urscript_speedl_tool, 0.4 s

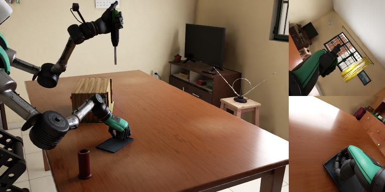R -104 584 1198, 1 99 17, 100 0 -8, 0, tips 18 40 106, 19 53 108, 7 44 66, -9 40 59, -21 40 53. L -76 49 1276, 96 -22 -18, -15 15 -98, 0, tips 67 -95 79, 21 -37 82, 6 -28 70, -10 -29 70, -29 -44 76. Base. Camera 582, 0 30 95, 100 0 0

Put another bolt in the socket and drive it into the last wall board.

speedl(in_tool([0.001, 0.000, -0.006, 0.00, 0.00, 0.00]), a=5) # right
rq_move(255) # right
set_thumb([0.000, 0.000, 0.000]) # right
set_index([0.000, 0.000, 0.000]) # right
set_middle([0.000, 0.003, -0.007]) # right
set_ring([-0.001, 0.002, -0.002]) # right
set_little([-0.001, 0.003, -0.002]) # right
speedl(in_tool([-0.001, 0.004, 0.001, -0.03, 0.02, 0.01]), a=5) # left
rq_move(255) # left
set_thumb([0.000, 0.000, 0.000]) # left
set_index([0.000, 0.000, 0.000]) # left
set_middle([0.000, 0.000, 0.000]) # left
set_ring([0.000, 0.000, 0.000]) # left
set_little([0.000, 0.000, 0.000]) # left
set_base([0.000, 0.000, 0.000])
